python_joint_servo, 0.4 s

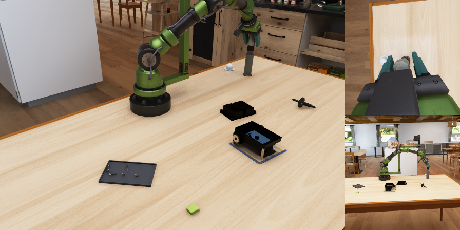R joints -55 47 50 73 -53 51 -4, 40 624 173, -8 53 -85, 99 14 -1, 52. Camera 875 -647 553, -66 58 -48, 66 75 0
arm.servo_j([-0.962, 0.821, 0.876, 1.279, -0.930, 0.885, -0.073])
arm.gripper.move(0.052)

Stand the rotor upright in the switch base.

arm.servo_j([-0.960, 0.785, 0.922, 1.187, -0.932, 1.030, -0.162])
